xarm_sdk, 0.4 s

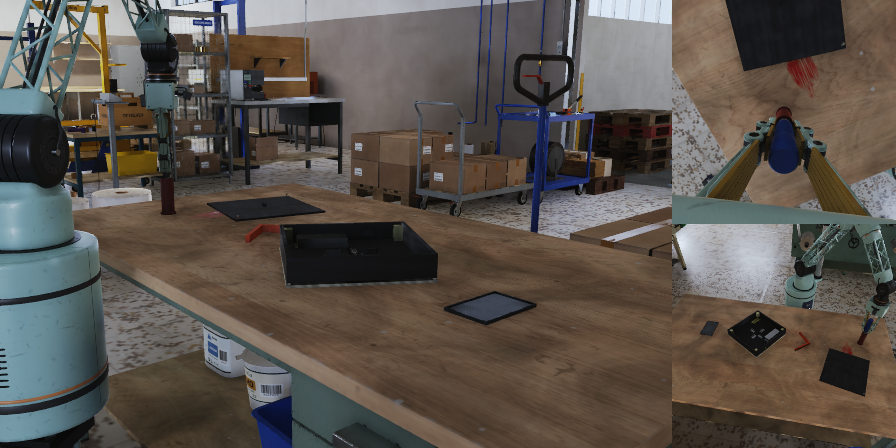R 763 21 156, 0 -1 -100, -96 -28 0, 31. Base. Camera -1141 -808 419, 96 15 -22, 16 -99 0
arm.set_servo_cartesian([763.4, 20.8, 155.9, 179.9, -0.3, -73.6])
arm.set_gripper_position(149)
base.move(0.0, 0.0, 0.0)

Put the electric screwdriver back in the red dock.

arm.set_servo_cartesian([763.3, 21.1, 145.8, 180.0, -0.1, -73.6])
arm.set_gripper_position(102)
